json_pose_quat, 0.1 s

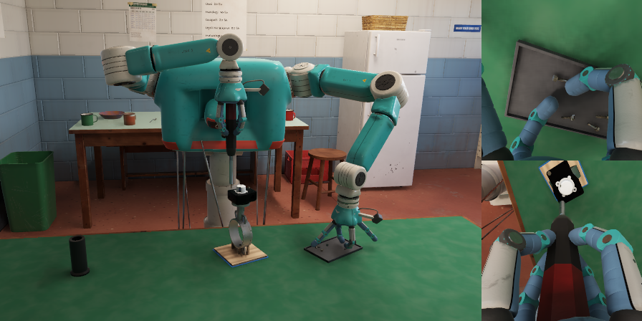R 400 5 359, 0 1 -100, 66 -75 -1, 21, tips 0 -17 123, 18 0 123, 0 17 123, -16 0 123. L 404 339 15, -1 0 -100, 99 12 -1, 15, tips 0 14 111, 96 0 109, 0 -14 111, -95 0 110. Base. Camera 1522 -62 587, -96 8 -27, 8 100 1
{"right": {"position": [0.400, 0.005, 0.359], "rotation": [0.007, -0.935, -0.354, -0.003], "gripper": 0.021, "thumb": [0.000, -0.017, 0.123], "index": [0.018, 0.000, 0.123], "middle": [0.000, 0.017, 0.123], "ring": [-0.016, 0.000, 0.123]}, "left": {"position": [0.404, 0.339, 0.015], "rotation": [0.005, -0.665, -0.747, 0.003], "gripper": 0.015, "thumb": [0.000, 0.014, 0.111], "index": [0.096, 0.000, 0.109], "middle": [0.000, -0.014, 0.111], "ring": [-0.095, 0.000, 0.110]}, "base": [0.000, 0.000, 0.000]}

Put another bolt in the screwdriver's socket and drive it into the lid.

{"right": {"position": [0.401, 0.003, 0.356], "gripper": 0.006, "thumb": [0.000, 0.004, 0.111], "index": [-0.013, -0.005, 0.101], "middle": [0.000, -0.012, 0.103], "ring": [0.014, -0.005, 0.102]}, "left": {"position": [0.404, 0.340, 0.007], "rotation": [0.004, -0.677, -0.736, -0.002], "index": [0.096, 0.000, 0.108], "middle": [0.000, -0.015, 0.111], "ring": [-0.097, 0.000, 0.109]}}
